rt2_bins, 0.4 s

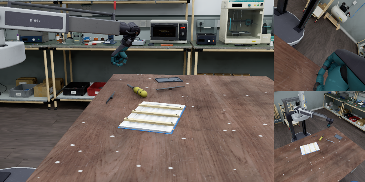R 573 438 845, 17 5 -98, -98 11 -17, 0, tips 18 43 102, 20 54 102, 7 32 72, -8 29 65, -17 31 58. Base. Camera 816 -1271 1165, -8 96 -26, 100 8 0

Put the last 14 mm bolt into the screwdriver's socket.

0 134 113 124 121 121 73 255 128 128 128 128 128 128 128 128 128 128 128 128 128 128 128 128 128 128
